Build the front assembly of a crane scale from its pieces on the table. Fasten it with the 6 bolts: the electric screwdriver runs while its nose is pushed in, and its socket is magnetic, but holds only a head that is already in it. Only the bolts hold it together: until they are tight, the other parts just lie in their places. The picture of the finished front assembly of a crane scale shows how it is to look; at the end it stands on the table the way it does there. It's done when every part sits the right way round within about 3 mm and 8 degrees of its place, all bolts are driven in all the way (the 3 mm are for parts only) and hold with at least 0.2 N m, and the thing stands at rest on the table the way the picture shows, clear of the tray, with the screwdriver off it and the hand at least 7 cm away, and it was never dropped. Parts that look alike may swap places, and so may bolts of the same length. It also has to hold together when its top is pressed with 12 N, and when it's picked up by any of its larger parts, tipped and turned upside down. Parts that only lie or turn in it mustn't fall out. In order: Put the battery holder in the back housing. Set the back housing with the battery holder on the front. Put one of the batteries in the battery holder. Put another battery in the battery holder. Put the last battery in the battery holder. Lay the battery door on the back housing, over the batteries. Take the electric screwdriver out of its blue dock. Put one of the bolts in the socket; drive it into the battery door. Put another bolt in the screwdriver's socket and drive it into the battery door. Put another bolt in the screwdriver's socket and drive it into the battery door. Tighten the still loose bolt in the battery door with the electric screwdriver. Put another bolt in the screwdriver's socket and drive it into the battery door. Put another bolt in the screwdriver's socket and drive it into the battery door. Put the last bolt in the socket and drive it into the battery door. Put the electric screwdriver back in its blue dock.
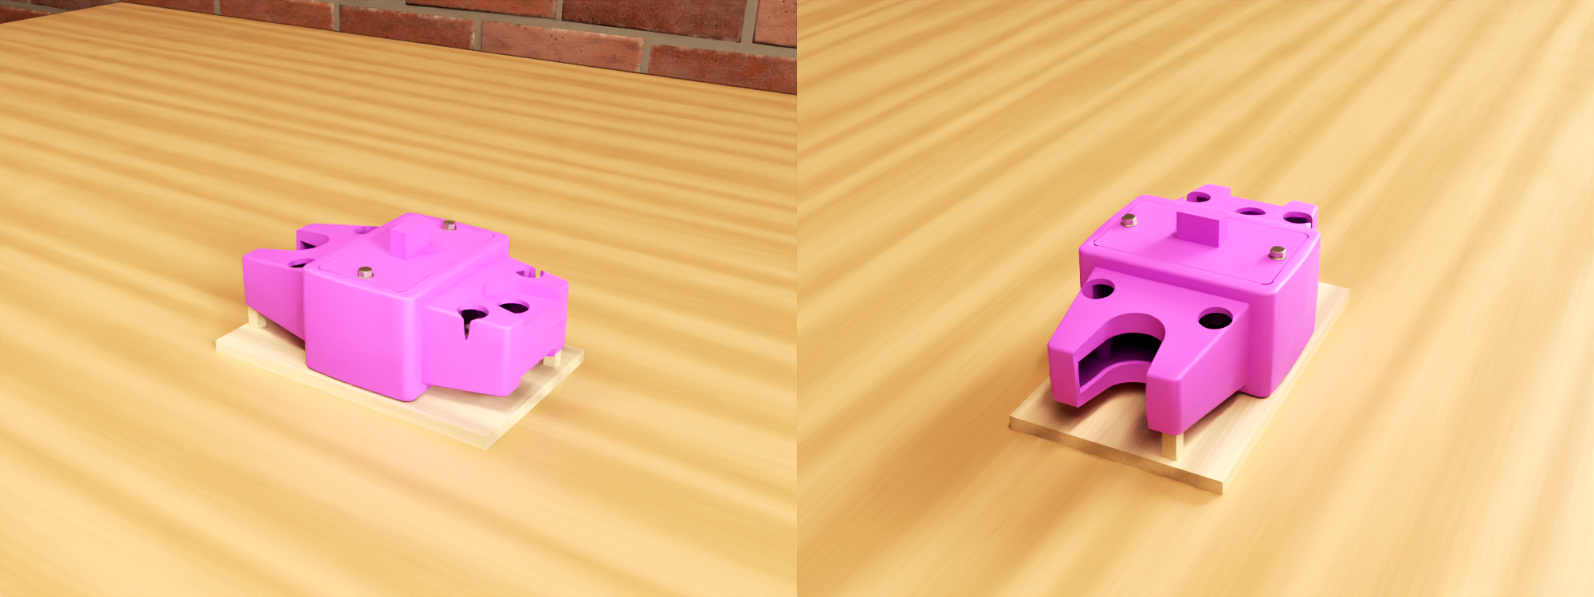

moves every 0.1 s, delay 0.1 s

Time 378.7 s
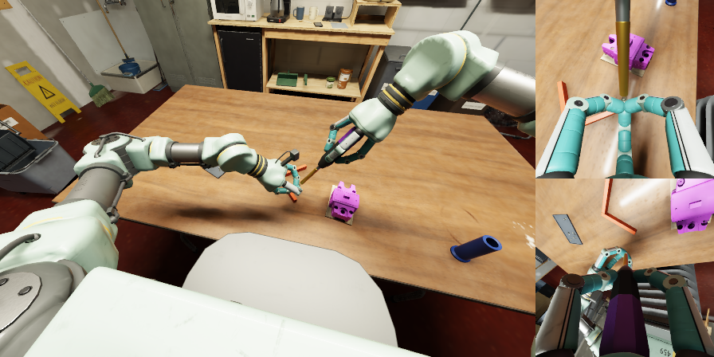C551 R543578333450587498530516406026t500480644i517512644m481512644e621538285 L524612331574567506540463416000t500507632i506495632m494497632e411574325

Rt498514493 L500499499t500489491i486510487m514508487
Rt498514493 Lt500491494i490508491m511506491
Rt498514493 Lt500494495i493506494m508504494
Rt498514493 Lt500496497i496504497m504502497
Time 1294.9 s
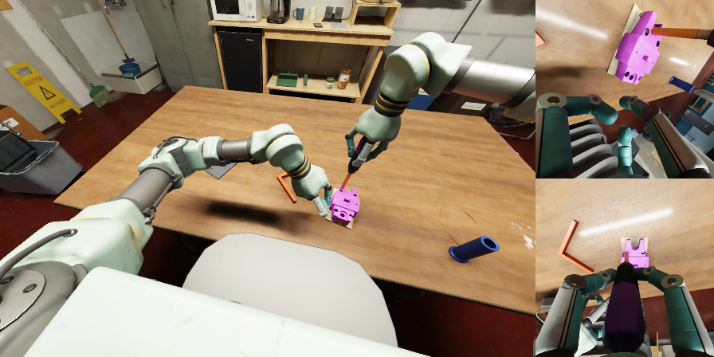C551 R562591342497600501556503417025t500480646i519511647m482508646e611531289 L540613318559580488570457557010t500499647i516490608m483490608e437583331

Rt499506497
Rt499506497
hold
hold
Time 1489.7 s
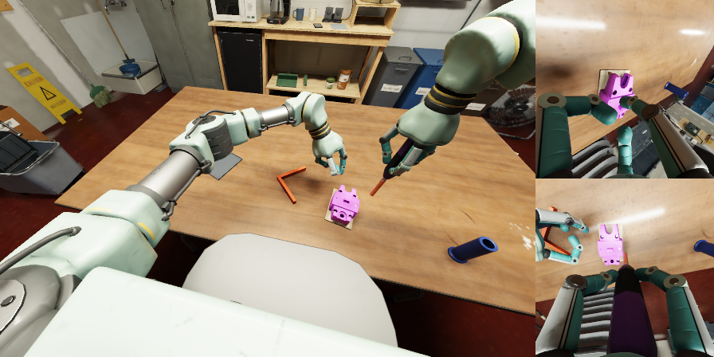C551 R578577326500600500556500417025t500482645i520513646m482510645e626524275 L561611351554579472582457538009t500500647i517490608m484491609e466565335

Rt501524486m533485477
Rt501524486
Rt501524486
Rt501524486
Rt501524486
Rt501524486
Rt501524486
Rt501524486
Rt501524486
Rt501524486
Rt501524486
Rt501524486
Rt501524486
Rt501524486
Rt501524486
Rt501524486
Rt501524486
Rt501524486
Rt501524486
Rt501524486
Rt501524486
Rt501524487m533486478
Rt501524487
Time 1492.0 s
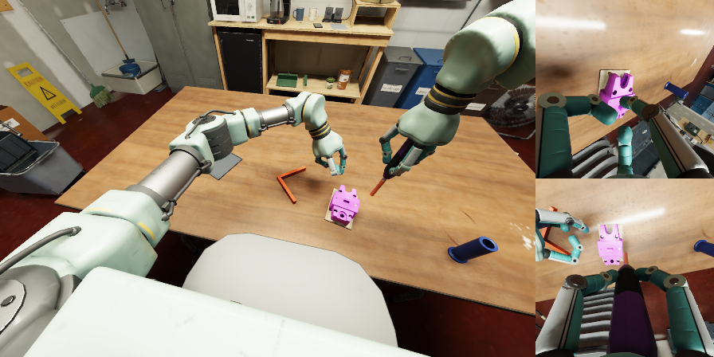C551 R578577326500600500556500417025t500482645i520512646m482510645e626524275 L561611351554579472582457538009t500500647i517490608m484491609e466565335

Rt501524486
Rt501524486
Rt501524486i466480475m532485478
Rt501524487
Rt501524486
Rt501524486i465480474
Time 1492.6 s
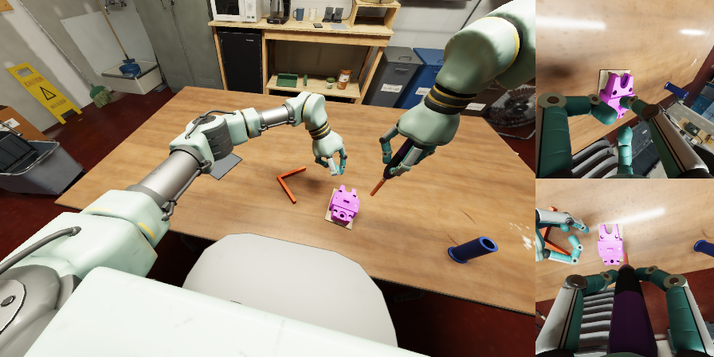C551 R578577326500600500556500417025t500482645i520512646m483510645e626524275 L561611351554579472582457538009t500500647i517490608m484491609e466565335

Rt501524486
Rt501524486
Rt501524487i466481475
Rt501524487
Rt501524486i466480474
Rt501524486i465480474
Rt501524486
Rt501524486i466481474
Rt501524486
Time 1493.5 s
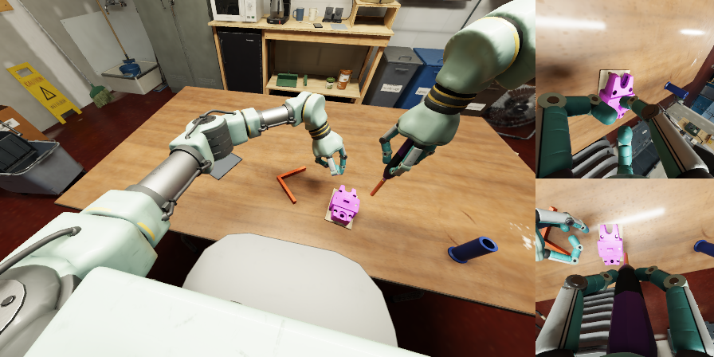C551 R578577326500600500556500417025t500482645i520512646m483510645e626524275 L561611351554579472582457538009t500500647i517490608m484491609e466565335

Rt501524486
Rt501523486
Rt501523486
Rt501523486
Rt501523487
Rt501523487
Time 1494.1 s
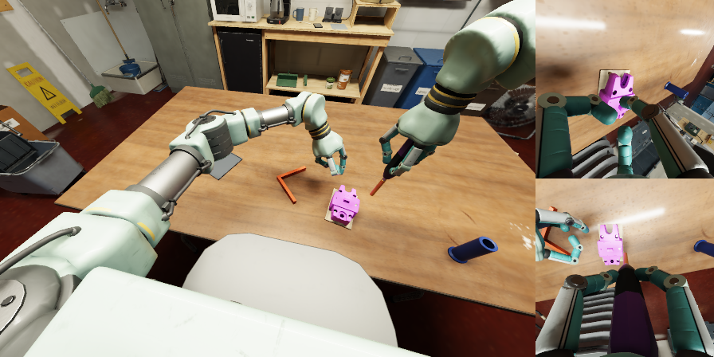C551 R578577326500600500556500417025t500482645i520513646m482510645e626524275 L561611351554579472582457538009t500500647i517490608m484491609e466565335

Rt501523487
Rt501523487 Lt500503501i500500503m499499503
Rt501523487 Lt500522506i507496519m493496518
Rt501523487 Lt500544508i526485536m473484536
Rt501523487 Lt500564503i547473535m453473535
Rt501523487 Lt500557496i544475520m456474520
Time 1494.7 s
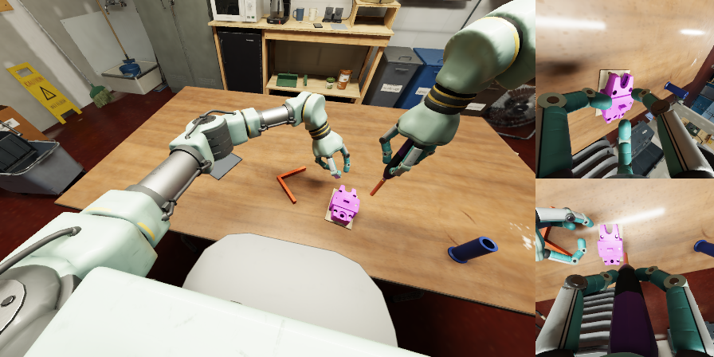C551 R578577326500600500556500417025t500482645i520513646m482510645e626524275 L561611351554579472582457538049t500529654i530483636m470483636e466565335

Rt501523487 Lt500540493
Rt501523487m532486478 Lt500521493i514492498m486492498
Rt501523487 Li507496499
Rt501523487
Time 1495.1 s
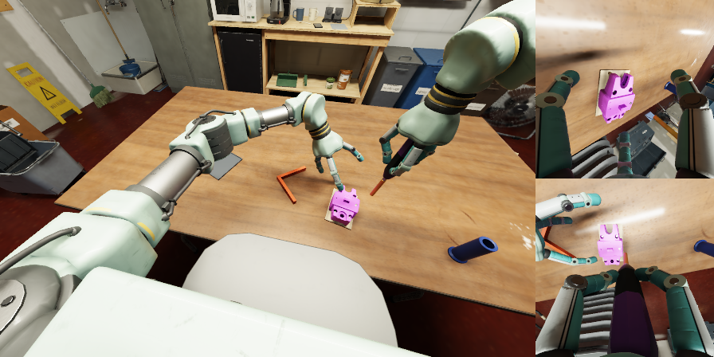C551 R578577326500600500556500417025t500482645i520513646m482510645e626524275 L561611351554579472582457538142t500580648i568461647m432460647e466565335

Rt501523487
Rt501523487
Rt501523487
Rt502523487
Rt502523487
Rt502523487
Rt502523487 L498499499t500499500m501501500
Rt502523487 L493499501500498501500t500495502i495503502m506504502
Rt502523487 L485500503498495503500t500490503i488507504m512507504
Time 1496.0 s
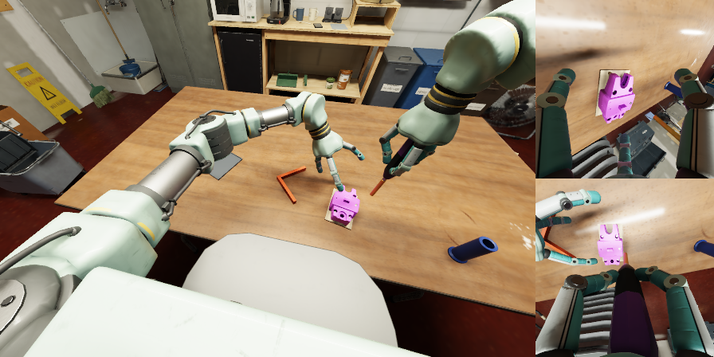C551 R578577326500600500556500417025t500482645i520513646m482510645e626524275 L561611351554579472582457538142t500582646i571459647m430459646e466565335

Rt502523487 L472502506496491506500t500480505i475515506m525514506
Rt502523487 L462504508494487509500t500476504i469518504m531517504
Rt502523487 L453504509494484512500t500473502i465520500m535520500
Rt502523487 L449502510493481513500t500480499i473515496m526515496
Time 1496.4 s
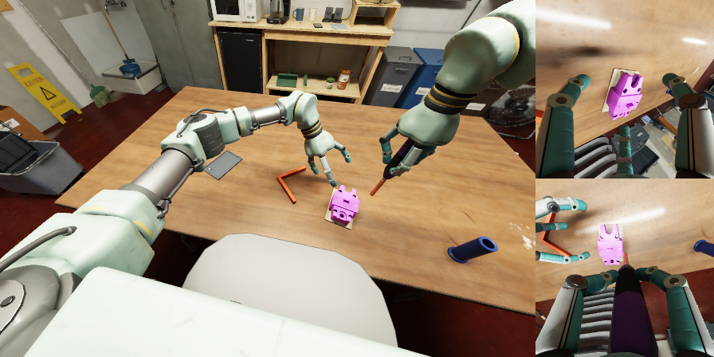C551 R577577326500600500556500417025t500482645i520513646m482510645e625524275 L552613353551582474581464548102t500563651i550472652m451472652e459565336

Rt502523487 L446501510493479513500t500485496i482510494m518511494
Rt502523487 L444501509493478513500t500486494i487507491m512507491
Rt502523487 L443501510493478514500t500495496i499501495m501501495
Rt502523487 L442502512493478514500t500502498i510494499m489494499
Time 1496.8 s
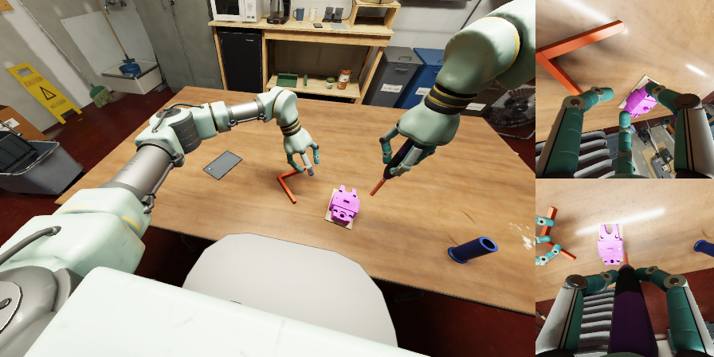C551 R578577326500600500556500417025t500482645i520513646m482510645e626524275 L533614357544588479569482570043t500540648i521488647m479488646e444561337

Rt502523487 L441502513494477513500t500515500i525486503m475486503
Rt502523487 L440501512495477513500t500508501i518490503m482490503
Rt502522487 L440500511496476513500t500504500i511494501
Rt502522487 L442500511497476512500t500496499i498501496m503501496
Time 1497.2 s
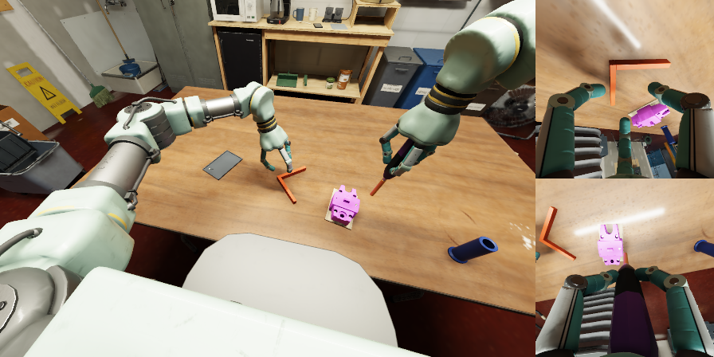C551 R578577326500600500556500417025t500482645i520513646m482510645e626524275 L511615362534593483547499588073t500547647i538478647m462478647e430558336

Rt502522487 L442500512497476512500t500495497
Rt502522488m532486479 L442501513497476511500t500493494i494503494m506503494
Rt502522488 L442500513498476511500i495503494m504503494
Rt502522488 L441500512499475511500t500494494i493504491m506504491
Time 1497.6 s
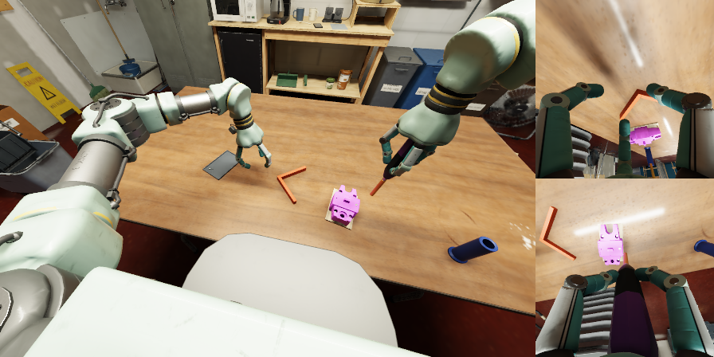C551 R576579327500600500554500416025t500482645i520513646m482510645e623525274 L488618369524596488519507598065t500542644i535480643m466480643e416556336

Rt502522488i465480474 L442500512500475511500t500490491i492505492m508505492
Rt502523487 L442501512500475510500t500490495i496503499m505502499
Rt502523487 L445506511501475510500t500490496i489506497m511506497
Rt502523488 L447512510502475510500t500490497i485508494m514508494
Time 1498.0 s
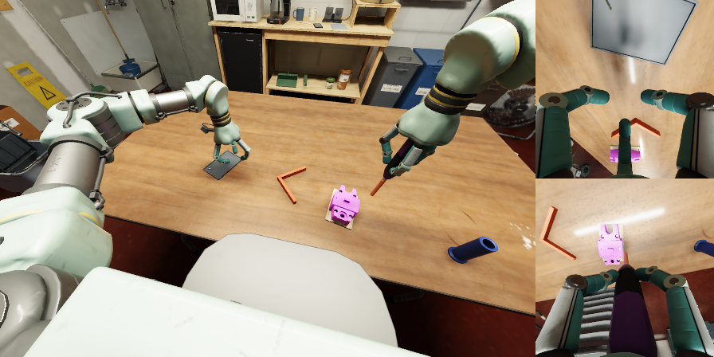C551 R576579327500600500554500416025t500482645i520513646m482510645e623525274 L464619375513599494482508598045t500530635i527485635m474485635e403553331

Rt502522488 L451519509502476509500t500488495i481510489m518511489
Rt502522488 L455523509502477508500t500487490i483510485m517510485
Rt502523487 L465525506502482506500t500489491i488507490m512507490
Rt502523487i465480473 L476525504502488505500t500486493i488507494m512507494
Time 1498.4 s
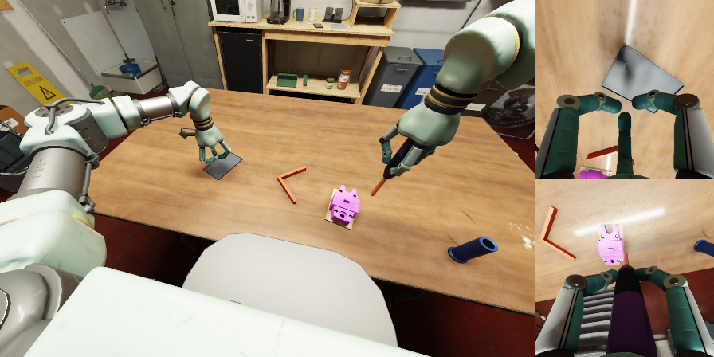C551 R576579327500600500554500416025t500482645i520512646m482510645e623526274 L447625379504600498455503589010t500517629i509494625m491495625e398555328

Rt502523487 L488520501502494503500t500490498m511505498
Rt502523487 L496514499t500493500
Rt502523487i465481474 L500506499t500506506i507495507m493494507
R500497498t502523487 L500502499
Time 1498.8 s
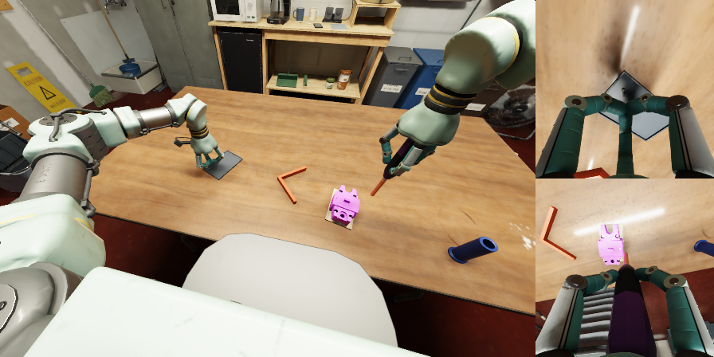C551 R576579327500600500554500416025t500482645i520512646m482510645e623525274 L441633381499600500445499584000t500509627i506498627m494498627e397559327

Rt502523487 Lt500507505
Rt502523487i465480473 Lt500503502i504497502
Rt502522487
Rt502522487
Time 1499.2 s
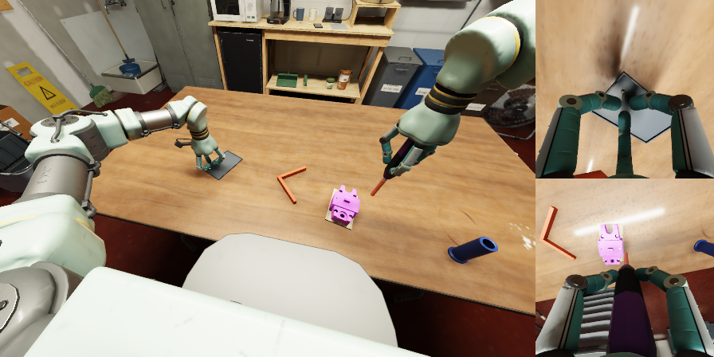C551 R576579326500600500554500416025t500482645i520513646m482510645e623525274 L441634381499600501445499584015t500516632i513493632m487492632e397560327

Rt502523488
Rt502522488i465480474
Rt502522488
Rt502523487
Rt502523487i465480473
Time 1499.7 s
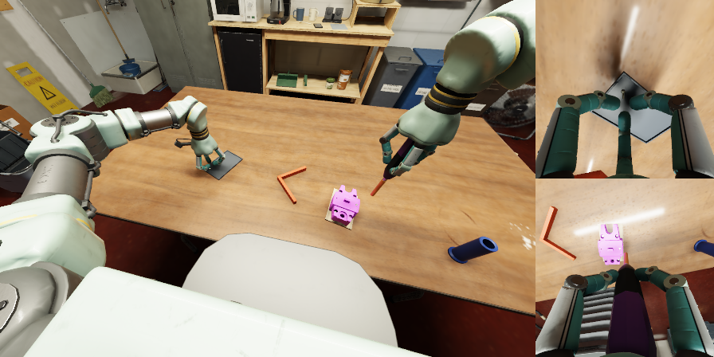C551 R576579326500600500554500416025t500482645i520512646m482510645e623525274 L441634381499600501445499584016t500516632i514492632m486492632e397560327

Rt502523487
Rt502522488
Rt502522488i465480474
Rt502522488
Rt502523487i465480473m531487479
Rt502523487
Rt502522487
Rt502522487
Rt502522487 L501500498
Rt502522488i465480474 L501503498500499500500
Rt502522488 L501505498
Rt502522488 L501505498
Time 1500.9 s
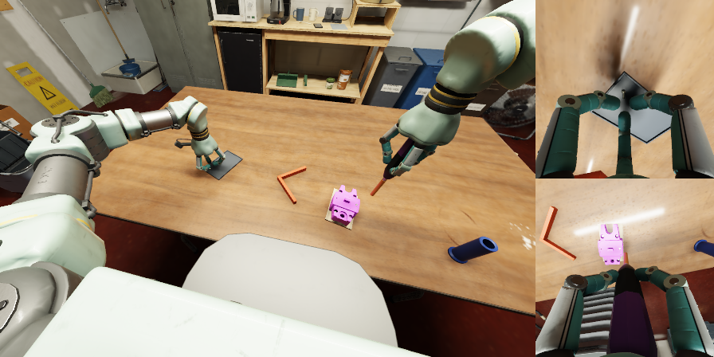C551 R576579326500600500554500416025t500482645i520512646m482510645e623525274 L441635380499600501445499583016t500516632i514492632m486492632e397560327

Rt502522487 L501505498500499499500
Rt502522487 L501505498
Rt502522487 L501505498500499500500
Rt502522488 L500505498
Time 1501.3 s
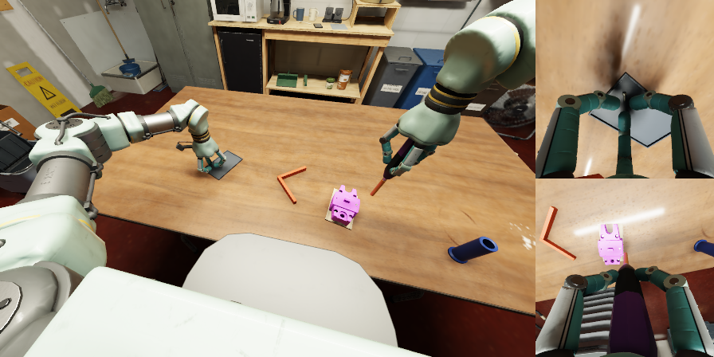C551 R576579326500600500554500416025t500482645i520513646m482510645e623525274 L441638380500600500444500583016t500516632i514492632m486492632e397562327

Rt502522488 L500505498
Rt502522488 L500505499
Rt502522487 L501504499
Rt502522487 L500504499
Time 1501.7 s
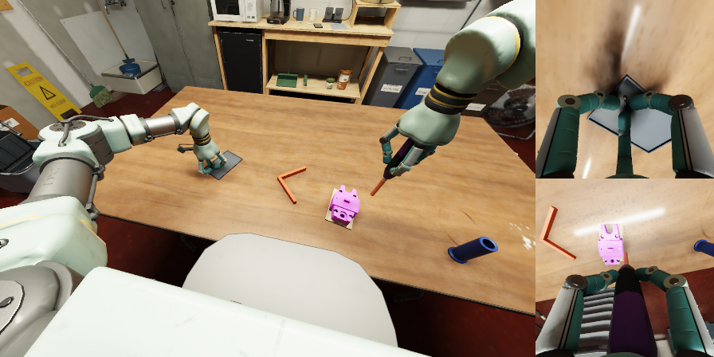C551 R576579326500600500554500416025t500482645i520513646m482510645e623525274 L441640380500600500443500582016t500516632i514492632m486492632e397563327

Rt502522487 L500503498
Rt502522488 L500498499
Rt502522488 L500498499i501499502
Rt502522488 L500498499
